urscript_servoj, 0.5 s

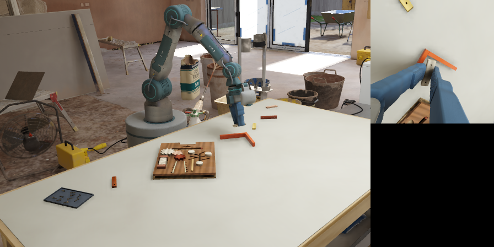R joints -13 18 118 -16 31 134, 540 86 76, 27 -8 -96, 91 -30 28, 16. Torso joints 16. Base. Camera 1691 -1251 713, -71 62 -34, 67 74 -5
servoj([-0.2351, 0.3131, 2.0542, -0.2796, 0.5384, 2.3445])
rq_move(210)
set_torso([0.016])
set_base([0.000, 0.000, 0.0000])

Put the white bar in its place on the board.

servoj([0.0161, 0.3201, 2.0445, -0.2548, 0.5222, 2.2104])
rq_move(221)
set_base([0.000, 0.000, 0.0001])
